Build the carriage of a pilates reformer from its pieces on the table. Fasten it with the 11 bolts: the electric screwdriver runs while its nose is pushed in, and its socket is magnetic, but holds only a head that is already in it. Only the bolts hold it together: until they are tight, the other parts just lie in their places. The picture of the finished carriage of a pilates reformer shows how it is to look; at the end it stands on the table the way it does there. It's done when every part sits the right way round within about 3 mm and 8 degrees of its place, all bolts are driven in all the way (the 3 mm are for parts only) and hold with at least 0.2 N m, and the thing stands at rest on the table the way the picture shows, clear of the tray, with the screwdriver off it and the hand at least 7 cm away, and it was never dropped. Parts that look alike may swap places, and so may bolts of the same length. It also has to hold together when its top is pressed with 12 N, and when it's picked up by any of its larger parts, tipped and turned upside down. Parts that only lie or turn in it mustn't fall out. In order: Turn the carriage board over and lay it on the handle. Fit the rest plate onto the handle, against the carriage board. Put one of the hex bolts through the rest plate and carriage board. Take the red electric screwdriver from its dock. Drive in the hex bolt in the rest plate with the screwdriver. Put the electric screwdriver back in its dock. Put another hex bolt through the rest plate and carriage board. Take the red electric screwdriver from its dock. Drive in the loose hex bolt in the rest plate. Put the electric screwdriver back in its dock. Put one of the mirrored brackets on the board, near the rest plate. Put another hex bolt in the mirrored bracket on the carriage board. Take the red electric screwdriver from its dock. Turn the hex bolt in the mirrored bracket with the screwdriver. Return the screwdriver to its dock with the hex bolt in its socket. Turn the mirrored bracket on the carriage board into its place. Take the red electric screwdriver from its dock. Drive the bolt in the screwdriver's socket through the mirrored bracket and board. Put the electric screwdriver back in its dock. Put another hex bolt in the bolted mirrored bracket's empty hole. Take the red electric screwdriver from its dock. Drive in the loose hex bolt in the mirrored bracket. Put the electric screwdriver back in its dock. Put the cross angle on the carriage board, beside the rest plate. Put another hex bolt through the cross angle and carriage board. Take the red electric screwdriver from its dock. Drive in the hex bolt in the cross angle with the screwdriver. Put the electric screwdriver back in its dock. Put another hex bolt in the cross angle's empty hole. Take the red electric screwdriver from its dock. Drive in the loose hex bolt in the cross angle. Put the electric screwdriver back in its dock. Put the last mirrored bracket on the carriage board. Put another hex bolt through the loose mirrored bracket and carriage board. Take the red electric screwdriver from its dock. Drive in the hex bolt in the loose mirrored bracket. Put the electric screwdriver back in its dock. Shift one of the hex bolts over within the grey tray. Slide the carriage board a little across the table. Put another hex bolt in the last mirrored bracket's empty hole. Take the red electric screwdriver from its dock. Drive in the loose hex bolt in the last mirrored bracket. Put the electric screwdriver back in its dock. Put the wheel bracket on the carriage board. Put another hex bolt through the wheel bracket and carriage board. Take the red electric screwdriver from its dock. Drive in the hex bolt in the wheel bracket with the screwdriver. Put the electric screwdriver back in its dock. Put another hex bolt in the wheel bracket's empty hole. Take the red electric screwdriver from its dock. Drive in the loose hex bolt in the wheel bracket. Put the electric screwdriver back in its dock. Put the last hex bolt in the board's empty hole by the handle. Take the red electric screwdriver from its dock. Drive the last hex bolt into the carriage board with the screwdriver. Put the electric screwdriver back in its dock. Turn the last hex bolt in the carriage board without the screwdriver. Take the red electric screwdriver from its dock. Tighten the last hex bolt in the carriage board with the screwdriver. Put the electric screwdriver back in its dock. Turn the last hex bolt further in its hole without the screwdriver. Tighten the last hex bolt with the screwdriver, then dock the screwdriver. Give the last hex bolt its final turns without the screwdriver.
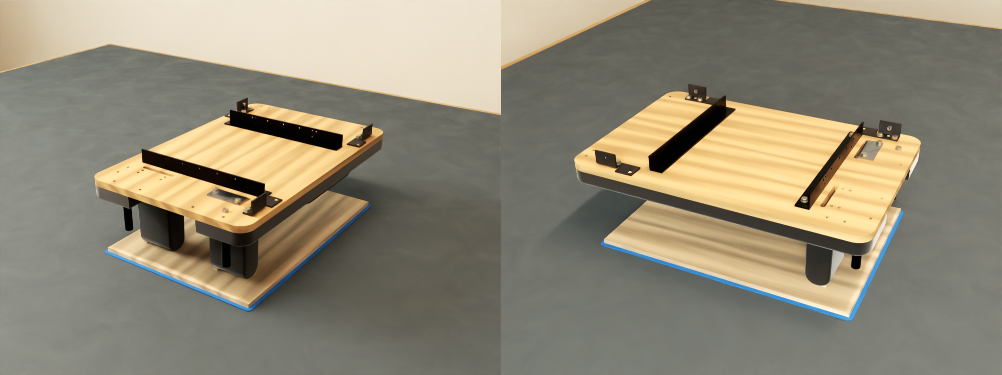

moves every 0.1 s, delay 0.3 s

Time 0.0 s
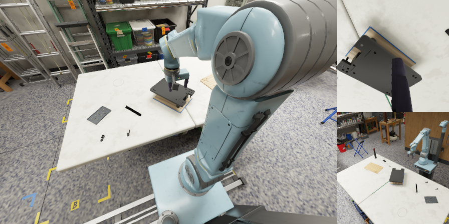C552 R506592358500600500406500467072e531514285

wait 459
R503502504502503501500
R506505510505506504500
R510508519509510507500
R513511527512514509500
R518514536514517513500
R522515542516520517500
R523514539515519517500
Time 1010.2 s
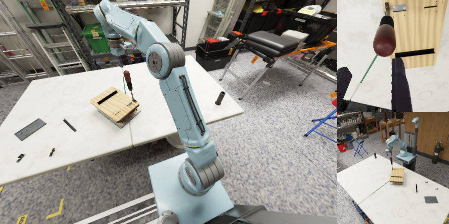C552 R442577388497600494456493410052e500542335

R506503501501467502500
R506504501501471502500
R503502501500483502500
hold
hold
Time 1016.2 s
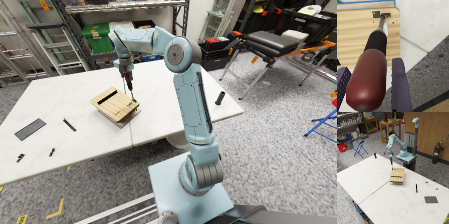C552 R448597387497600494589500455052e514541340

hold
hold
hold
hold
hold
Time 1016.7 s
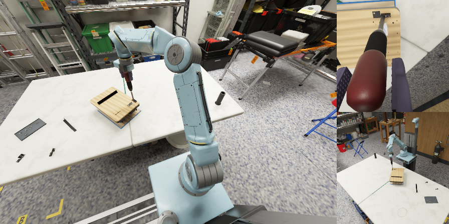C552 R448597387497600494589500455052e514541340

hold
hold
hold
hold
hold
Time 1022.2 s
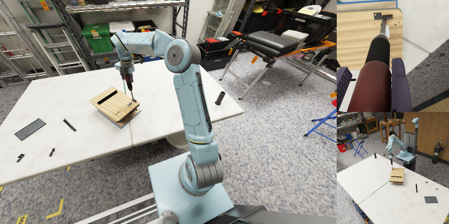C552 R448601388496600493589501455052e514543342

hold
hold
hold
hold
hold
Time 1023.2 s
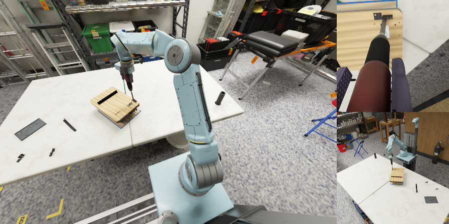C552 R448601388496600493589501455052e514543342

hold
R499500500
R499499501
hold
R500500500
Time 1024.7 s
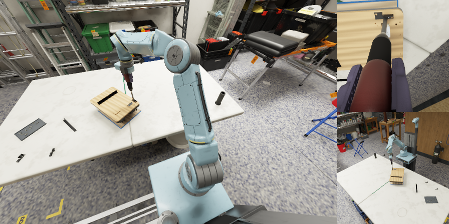C552 R447601389495600493589501455035e514543342

hold
hold
hold
hold
hold
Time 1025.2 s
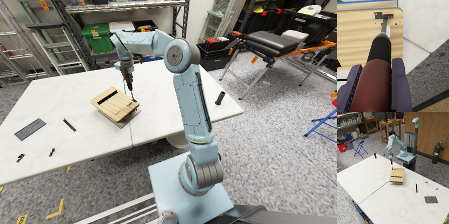C552 R447601389495600493589501455035e514543342

hold
hold
hold
hold
hold
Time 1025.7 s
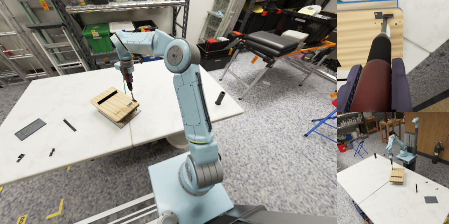C552 R447601389495600493589501455035e514543342

hold
hold
hold
hold
hold
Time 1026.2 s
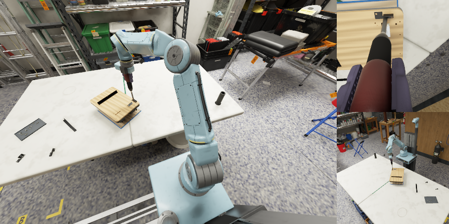C552 R447601389495600493589501455035e514543342

hold
R500501500
R499502500
R499503500500500499500
R499504501500500498500
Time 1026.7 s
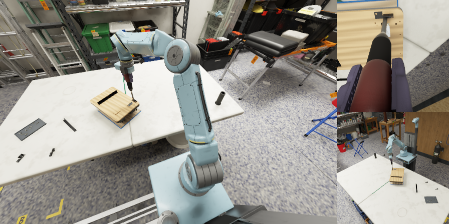C552 R447601389495600492589501455035e514543342

R499505501
R499506500
R499507500500500498500
R499508500
hold
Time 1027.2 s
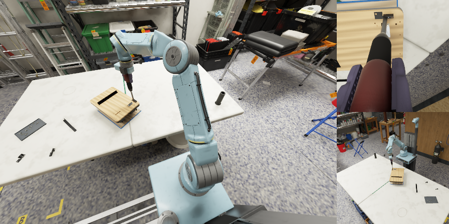C552 R447601389496600492590500456035e512544343

hold
hold
hold
hold
hold
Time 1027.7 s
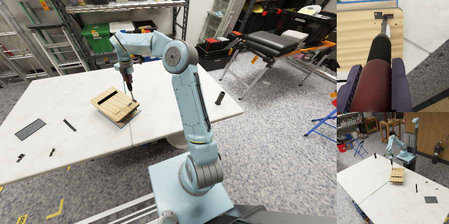C552 R446602389497600492589500455035e512544343

hold
hold
R499508500
R499510501499500498500
R498513501499500497500
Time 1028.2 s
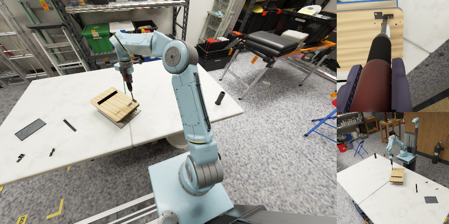C552 R446602389497600492589499455035e512544343

R498516500499500497500
R497518500499500496500
R497519501
hold
hold
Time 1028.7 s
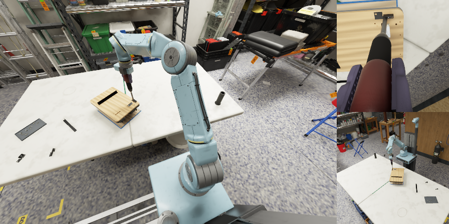C552 R446602389497600492589499455035e511545344

hold
hold
hold
hold
hold
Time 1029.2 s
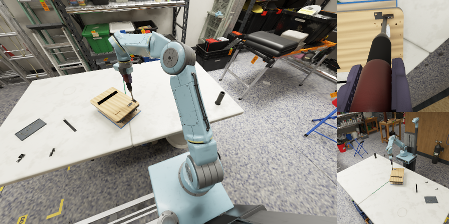C552 R445602389498600491589498455035e510546344

hold
hold
hold
R497520501498500495500
R496521502
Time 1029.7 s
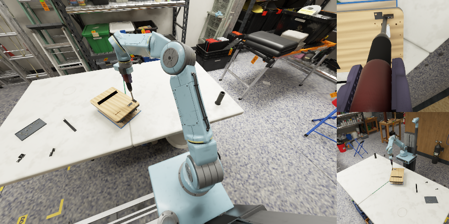C552 R445602389498600491589498455035e510546344

R495522501498499494500
hold
hold
hold
hold
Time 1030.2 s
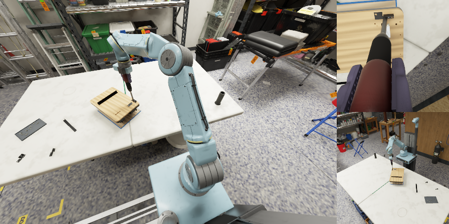C552 R444602390500600491589496455035e508547345

hold
hold
hold
hold
R497523501498500495500
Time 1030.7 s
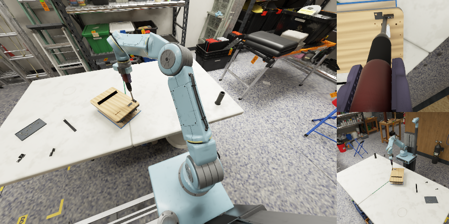C552 R444602390500600491589496455035e507547345

R496523501497500494500
R495524502
R494524502497499493500
R494525502497499493500
hold
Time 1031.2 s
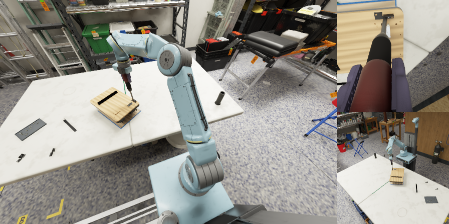C552 R444602390501599490589495454035e507547345

hold
R495525501
hold
hold
hold
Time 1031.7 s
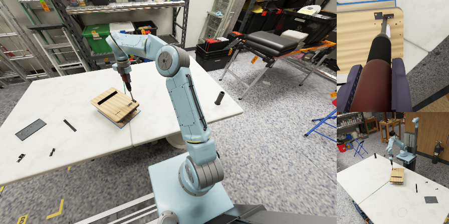C552 R443602391502599489589494455035e505549345

hold
hold
R495526502497499493500
R494526502496499492500
R493526503496499491500
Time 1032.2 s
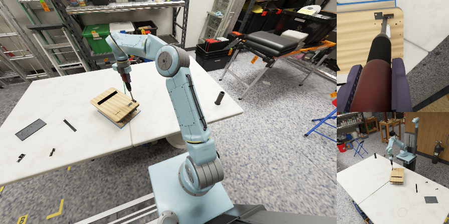C552 R443602391502599490589494454035e505549345

R492527503496499491500
hold
R493527502496499491500
hold
hold
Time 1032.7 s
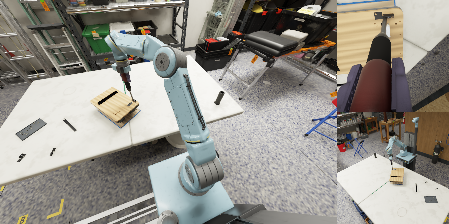C552 R442602391503599489589492455034e503550346

hold
hold
hold
hold
hold
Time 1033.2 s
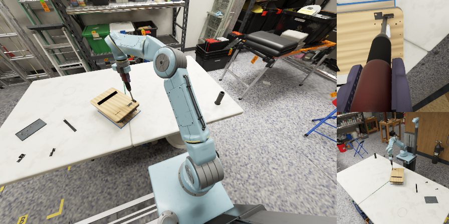C552 R442602391503599488589492455035e502550346

R494529501
R495532500497499492500
R495535500
R495537500498498491500
R496503503500500499500
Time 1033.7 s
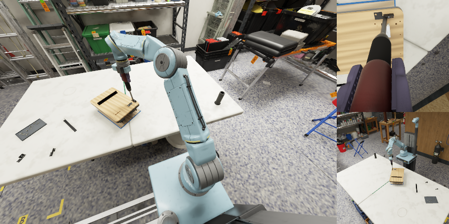C552 R443602391503599488589492454034e502550346

hold
hold
R497506498499499497500
hold
hold
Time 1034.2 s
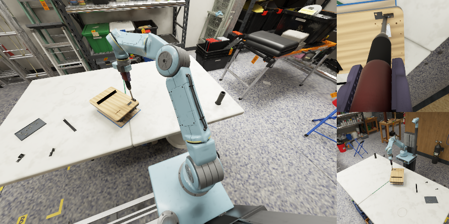C552 R444601391500599490588495454035e506548344

hold
hold
hold
hold
hold
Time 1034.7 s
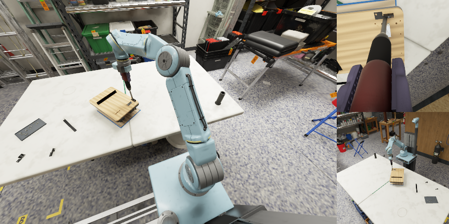C552 R443601391500599490589495454035e506549345

hold
hold
hold
hold
hold
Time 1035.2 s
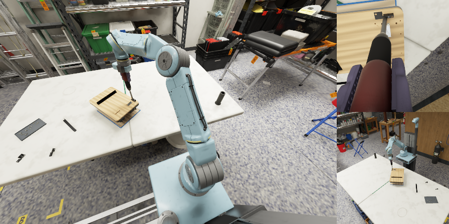C552 R443601391500599489589495454035e506549345

hold
hold
hold
hold
hold
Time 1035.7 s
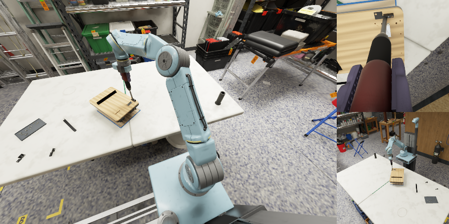C552 R443601391500599489589495454035e506549345

hold
hold
hold
hold
hold
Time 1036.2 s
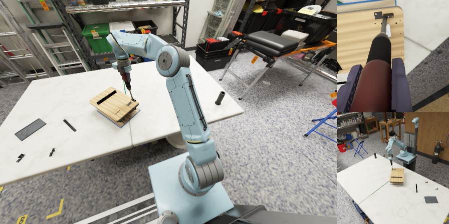C552 R443601391500599489589495454035e506549345

hold
hold
hold
hold
hold
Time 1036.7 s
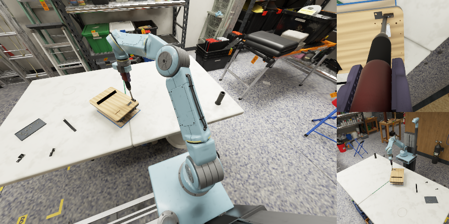C552 R443601391500599489589495454035e506549345

hold
hold
hold
hold
hold
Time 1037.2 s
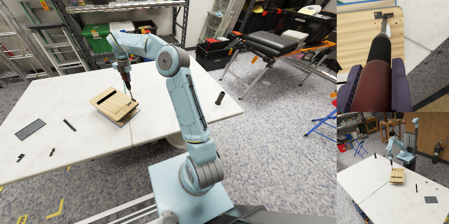C552 R443601391500599489589495454035e506549345

hold
hold
hold
hold
hold
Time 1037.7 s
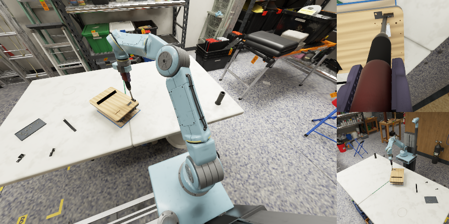C552 R443601391500599489589495454035e506549345

hold
hold
hold
R498504499
hold
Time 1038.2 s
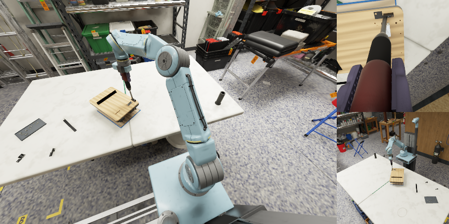C552 R443601391500599489589495454035e506549345

hold
hold
hold
hold
hold
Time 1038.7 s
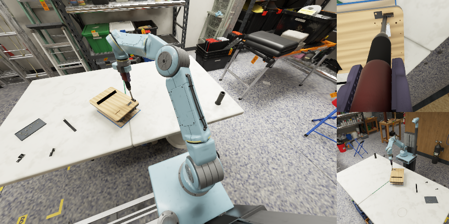C552 R443601391500599489589495454035e506549345

hold
hold
hold
hold
hold
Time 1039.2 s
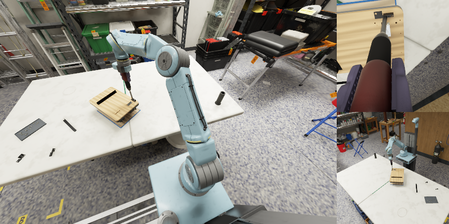C552 R443601391500599489589495454035e506549345

hold
hold
hold
hold
hold
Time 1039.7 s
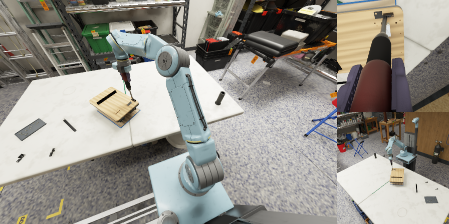C552 R443601391500599489589495454035e506549345

hold
hold
hold
hold
hold
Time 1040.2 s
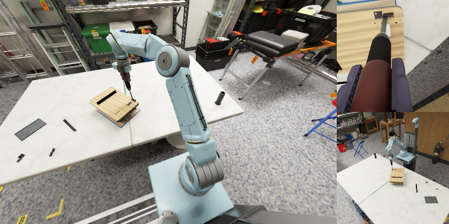C552 R443601391500599489589495454035e506549345

hold
hold
hold
hold
hold
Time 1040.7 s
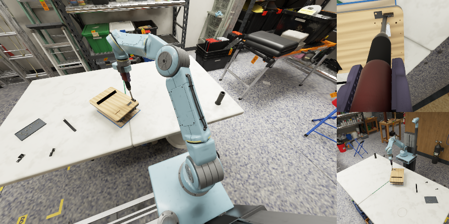C552 R443601391500599489589495454035e506549345

hold
hold
hold
hold
hold
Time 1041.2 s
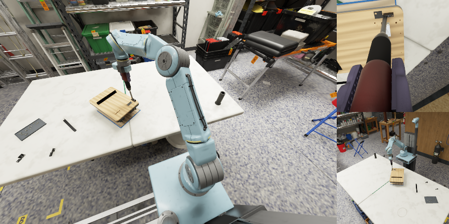C552 R443601391500599489589495454035e506549345

hold
hold
hold
hold
hold
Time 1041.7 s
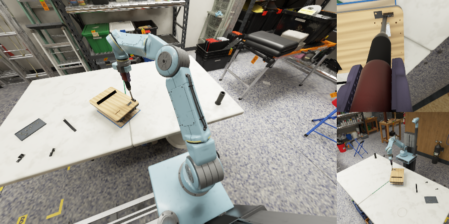C552 R443601391500599489589495454035e506549345

hold
hold
hold
hold
hold
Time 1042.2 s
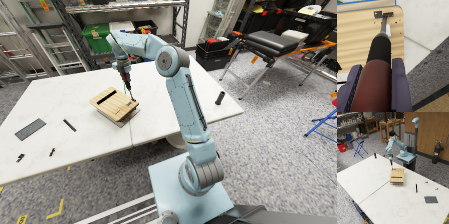C552 R443601391500599489589495454035e506549345

hold
hold
hold
hold
R500504499500500498500
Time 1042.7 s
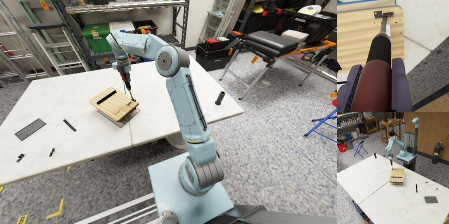C552 R443601391500599489589495454035e506549345

R501504499
R502503499500499499500
R503503500499499500500
R504503500499500500500
R503503500499500500500
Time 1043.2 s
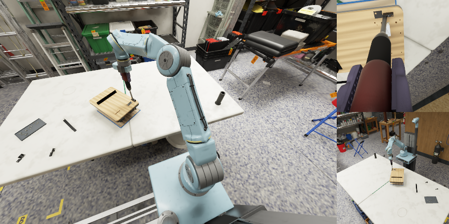C552 R444601391499599489589496454035e507548345

hold
hold
hold
hold
hold
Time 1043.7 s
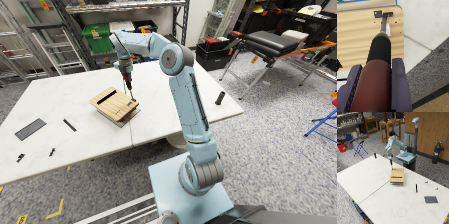C552 R445601391496599489589498454035e509547345

hold
hold
hold
hold
hold
